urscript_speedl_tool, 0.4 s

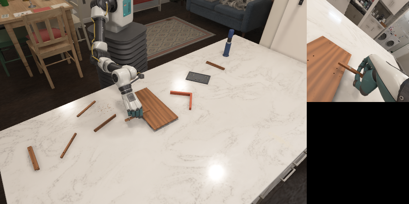R -88 782 755, 6 100 -8, 51 -10 -86, 0, tips 18 36 106, 19 55 108, 7 44 64, -10 42 57, -22 41 52. Base. Camera 832, -1 67 74, 100 1 0

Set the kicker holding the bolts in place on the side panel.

speedl(in_tool([0.146, -0.002, 0.028, 0.02, 0.00, -0.02]), a=5)
rq_move(254)
set_thumb([0.000, 0.000, 0.000])
set_index([0.000, 0.000, 0.000])
set_middle([0.000, 0.000, 0.000])
set_ring([0.000, 0.000, 0.000])
set_little([0.000, 0.000, 0.000])
set_base([0.000, 0.000, 0.000])
